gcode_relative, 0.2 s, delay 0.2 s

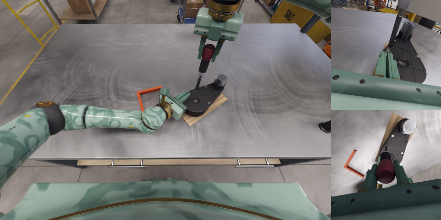R 532 -138 1004, -1 0 -100, -34 -94 0, 34. L 499 -91 834, 69 -70 -20, -71 -70 1, 4. Base. Head 0 60. Camera 165 0 1282, 50 0 -87, 0 -100 0

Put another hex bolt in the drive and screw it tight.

T1 G91 G1 X-6.4 Y7.6 Z19.5 A0.0 B0.0 C0.0 S24.7
T2 G91 G1 X0.3 Y-0.9 Z2.2 A0.0 B0.0 C0.0 S5.9
